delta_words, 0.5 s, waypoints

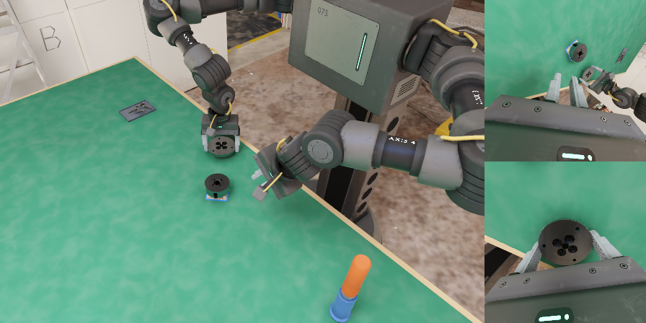R -67 809 877, 0 100 0, -100 0 3, 90. L 43 649 586, -35 82 45, -51 -57 64, 18. Base. Camera 827, 0 71 71, 100 0 0

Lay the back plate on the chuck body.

R up 45 near 6 cw 4 close 19 L right 0 tipaway 0 B500500500
